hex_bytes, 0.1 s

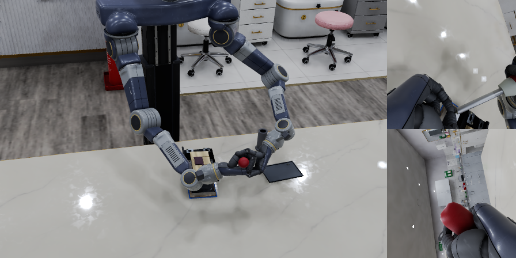R 216 877 1170, 53 -71 46, 83 30 -48, 0, tips 35 62 103, 20 36 71, 5 36 68, -9 32 63, -22 31 60. L 190 1038 1262, -98 4 -21, -17 -75 63, 0, tips 17 -40 106, 19 -52 108, 6 -45 63, -10 -43 57, -22 -42 51. Base. Camera 1149, 1 57 82, 100 -2 0

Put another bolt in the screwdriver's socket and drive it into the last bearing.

800800800800800800FFF800800800800800800800800800800800800800800800804801807800800800FFF800800800800800800800800800800800800800800800800800800
